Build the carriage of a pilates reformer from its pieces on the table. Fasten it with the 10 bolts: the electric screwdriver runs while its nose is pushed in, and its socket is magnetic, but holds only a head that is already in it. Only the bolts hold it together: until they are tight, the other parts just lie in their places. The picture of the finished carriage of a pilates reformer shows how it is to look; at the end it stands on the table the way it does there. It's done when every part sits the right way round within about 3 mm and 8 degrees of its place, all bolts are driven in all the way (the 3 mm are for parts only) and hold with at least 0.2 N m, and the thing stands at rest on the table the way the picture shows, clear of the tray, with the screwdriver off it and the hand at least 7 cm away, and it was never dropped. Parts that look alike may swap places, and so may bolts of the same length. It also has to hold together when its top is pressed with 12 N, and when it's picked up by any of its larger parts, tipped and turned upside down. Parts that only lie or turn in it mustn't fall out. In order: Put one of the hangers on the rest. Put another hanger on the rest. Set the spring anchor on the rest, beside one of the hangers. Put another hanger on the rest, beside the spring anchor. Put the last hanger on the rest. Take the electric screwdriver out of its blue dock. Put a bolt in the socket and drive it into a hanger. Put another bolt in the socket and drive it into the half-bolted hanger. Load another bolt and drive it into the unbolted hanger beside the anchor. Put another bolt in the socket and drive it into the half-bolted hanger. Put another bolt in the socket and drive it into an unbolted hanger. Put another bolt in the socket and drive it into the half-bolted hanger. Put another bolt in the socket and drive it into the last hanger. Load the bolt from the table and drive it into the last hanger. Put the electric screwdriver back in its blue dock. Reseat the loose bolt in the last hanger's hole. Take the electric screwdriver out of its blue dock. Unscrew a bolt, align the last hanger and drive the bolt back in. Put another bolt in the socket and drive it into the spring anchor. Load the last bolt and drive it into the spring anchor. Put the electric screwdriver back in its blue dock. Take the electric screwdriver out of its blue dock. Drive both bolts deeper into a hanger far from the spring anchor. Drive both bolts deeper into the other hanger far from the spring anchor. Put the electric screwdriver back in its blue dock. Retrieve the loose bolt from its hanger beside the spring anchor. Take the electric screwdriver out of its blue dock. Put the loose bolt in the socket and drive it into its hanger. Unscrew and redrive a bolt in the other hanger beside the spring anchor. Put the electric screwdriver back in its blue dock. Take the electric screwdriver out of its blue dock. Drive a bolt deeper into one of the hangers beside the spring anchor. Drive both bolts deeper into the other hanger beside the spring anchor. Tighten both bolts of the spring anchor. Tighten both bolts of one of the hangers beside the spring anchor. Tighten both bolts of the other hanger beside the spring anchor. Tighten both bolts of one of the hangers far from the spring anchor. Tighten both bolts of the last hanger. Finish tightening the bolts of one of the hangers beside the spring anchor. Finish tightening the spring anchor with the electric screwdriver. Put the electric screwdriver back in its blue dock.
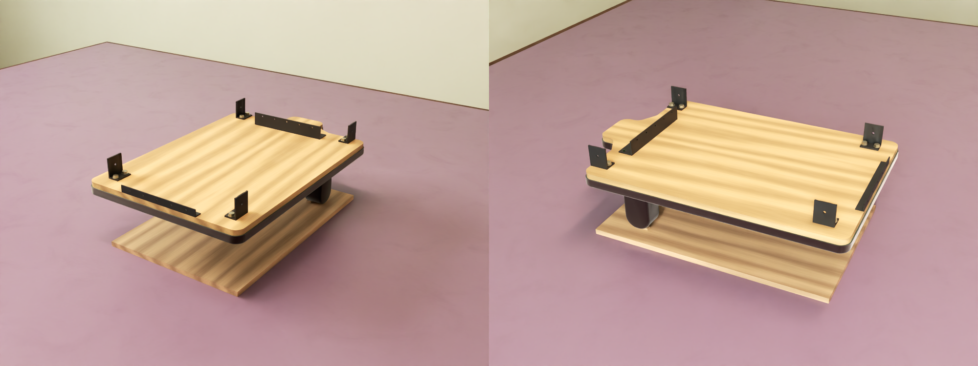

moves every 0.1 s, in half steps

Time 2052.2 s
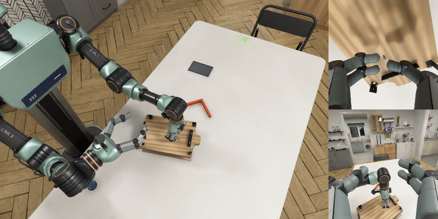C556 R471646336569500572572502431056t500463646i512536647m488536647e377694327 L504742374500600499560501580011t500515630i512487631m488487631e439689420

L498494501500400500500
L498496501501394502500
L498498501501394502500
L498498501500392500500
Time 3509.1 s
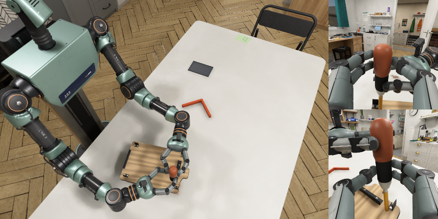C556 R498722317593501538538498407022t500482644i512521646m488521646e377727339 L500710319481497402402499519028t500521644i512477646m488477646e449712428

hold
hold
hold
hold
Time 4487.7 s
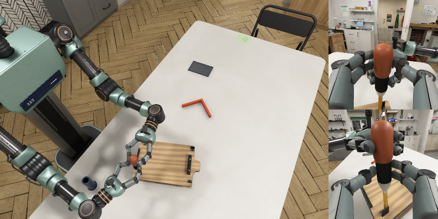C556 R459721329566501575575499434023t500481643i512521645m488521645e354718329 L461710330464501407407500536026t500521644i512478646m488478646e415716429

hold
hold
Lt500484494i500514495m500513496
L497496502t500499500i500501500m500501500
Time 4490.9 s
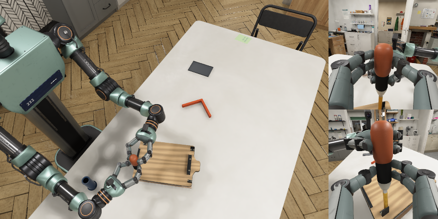C556 R459721329566501575575499434023t500481643i512521645m488521645e354718329 L461710332464498407407500536028t500523644i512478646m488477646e416716430

hold
hold
hold
hold
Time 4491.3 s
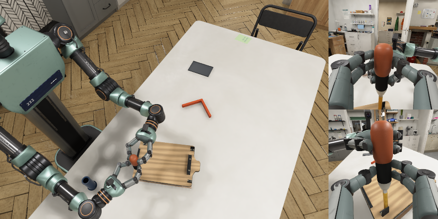C556 R459721329566501575575499434023t500481643i512521645m488521645e354718329 L461710332464498407407500536028t500523644i512478646m488477646e415716430

R498498501500496500500t500514495i500489497m500487496 L497498502500496500500
R500496500500490500500t500501500i500499500m500499500 L495498504500490500500
R498496501500488500500t500499500i500501500m500501500 L495496504500490500500i500528489
R500494503t500498499i500503500m500503500 L497496502500494500500
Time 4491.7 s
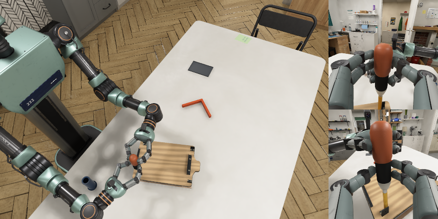C556 R459721329562500578578499438027t500478644i512522646m488522646e356715327 L461710332470498405405500530028t500522644i512477646m488477646e412719431

Rt500498499i500504500m500504500 L498494501
Rt500495500i500506500m500506500
R497494502t500493502i500505501m500505501 L497494502
Rt500494502i500504501m500504501 Li500528488
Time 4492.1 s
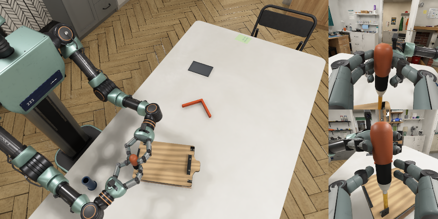C556 R459721329562501579579499438038t500473644i512528646m488528646e357715327 L461709332470498405405500530028t500522644i512477646m488477646e412719431

R497494502t500496502i500503501 L498492501t500470485
R498494501t500497500m500502500
R498494501t500498500 L497490502
R497492502t500499500m500501500 L497490502
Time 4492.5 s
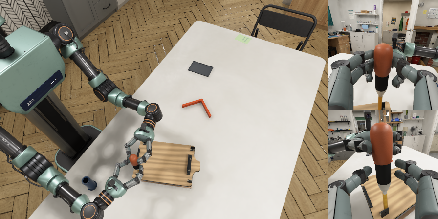C556 R459720329562501579579499438043t500469645i512530647m488530646e357715327 L461708332470498405405500530028t500522644i512477646m488477646e412719431

R495492504500502500500 L497488502499502498500
R497492502500504500500 L497490502500504500500
R498492501500508500500 L500490503500508500500
R498492501500508500500 L501490502500508500500m500528489
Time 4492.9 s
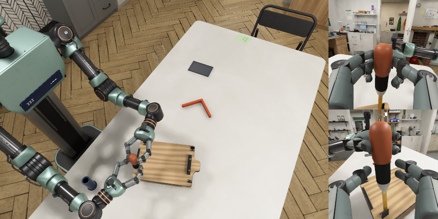C556 R459719329565501576576499435044t500469645i512530647m488530646e355717328 L461707332466498406406500534028t500522644i512477646m488477646e413718431

R497494502500506500500 L501490502499508498500
R497494502 Lt500470486
R497496502500502500500
hold
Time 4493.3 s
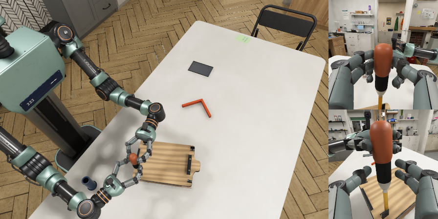C556 R459718329566501575575499434044t500469645i512530647m488530646e354718329 L461707332464498407407501536028t500522644i512477646m488477646e416716430

hold
hold
hold
hold
Lm500528488
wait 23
Li500529488
hold
hold
hold
hold
hold
Lt500471487
hold
hold
hold
hold
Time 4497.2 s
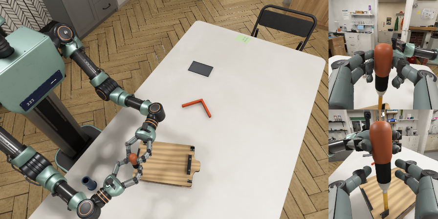C556 R459718329566501575575499434044t500469645i512530647m488530646e354718329 L461707332464498407407501536028t500522644i512478646m488477646e416716430

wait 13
R497498502
R497500502497500500500
hold
Rt500502500i500497500m500498500
R500498503498500501500t500505500i500495500m500495500
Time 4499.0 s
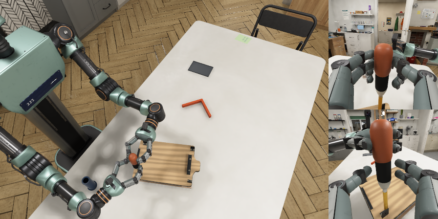C556 R459719329566502575575498434042t500470645i512528647m488529646e353718329 L461707332464498407407501536028t500522644i512478646m488477646e416716430

R501498504i500495500 L500498503
Rt500504500i500495500m500495500
Rt500504500i500495500m500495500
Rt500504500i500495500m500495500
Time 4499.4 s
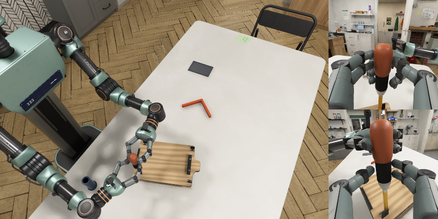C556 R459719329566502575575498434030t500476645i512523647m488523646e354718329 L461707332464498407407501536028t500522644i512478646m488478646e416716430

Rt500504500i500495500m500495500
Rt500504500i500499500m500495500
Rt500502499i500497499m500498499
Rt500515494i500487495m500488496
Rt500527487i500477491m500479491
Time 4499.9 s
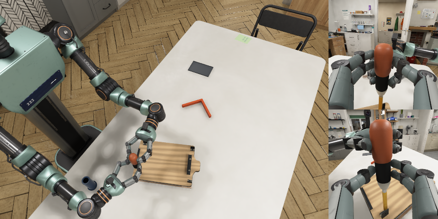C556 R459719329566502575575498434025t500478645i512520646m488521646e354718329 L461707332464498407407501536028t500523644i512478646m488478646e416716430

Rt500532483i500473488m500474489
Ri500474489
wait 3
L497496502500500500500
hold
